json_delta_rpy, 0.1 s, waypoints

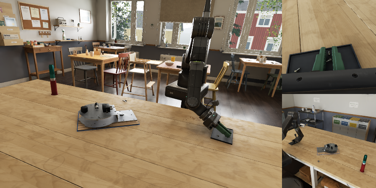R 456 359 781, 3 88 -48, 100 -4 0, 12. Base. Camera 1309 374 1227, -80 -50 -34, -55 84 5

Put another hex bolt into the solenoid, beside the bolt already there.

{"arm": {"position": {"x": -0.2, "y": -1.4, "z": -3.2}, "rotation": {"roll": -0.1, "pitch": -0.1, "yaw": 0.8}}}
